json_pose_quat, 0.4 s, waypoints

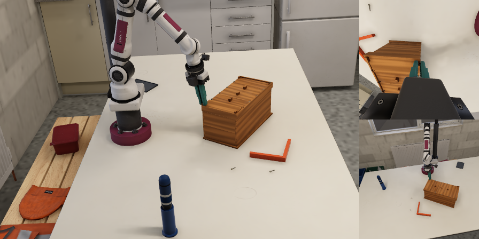R 308 -38 163, 14 12 -98, -82 57 -5, 6. Camera 363 -1603 975, -8 87 -49, 100 5 -8
{"arm": {"position": [0.308, -0.038, 0.163], "rotation": [0.089, -0.463, 0.881, 0.019], "gripper": 0.006}}

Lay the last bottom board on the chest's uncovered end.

{"arm": {"position": [0.308, -0.039, 0.160], "rotation": [0.087, -0.463, 0.882, 0.025], "gripper": 0.000}}
